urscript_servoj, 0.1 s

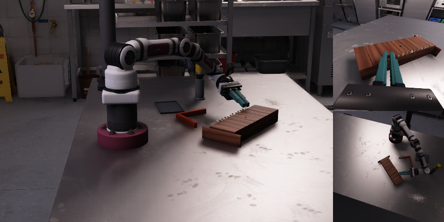R joints -47 87 41 -106 128 -91, 446 171 68, 30 -92 -25, -95 -31 0, 6. Camera 49 -1636 621, 6 95 -30, 100 -6 -1
servoj([-0.8148, 1.5163, 0.7149, -1.8473, 2.2255, -1.5814])
rq_move(236)

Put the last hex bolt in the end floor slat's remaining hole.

servoj([-0.8142, 1.5219, 0.7053, -1.8489, 2.2283, -1.5850])
rq_move(255)
